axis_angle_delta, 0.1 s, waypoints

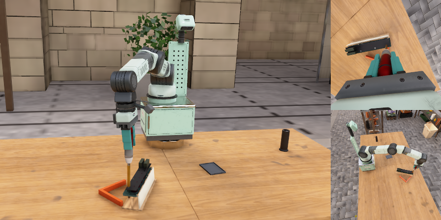R 629 -268 242, 3 9 -100, 92 -40 0, 30. Camera 1820 -398 693, -94 20 -26, 20 98 3

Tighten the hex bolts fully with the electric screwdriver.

position: -0.2 0.0 -0.8; rotation: -0.23 0.97 0.01 0.3; gripper: 0.0
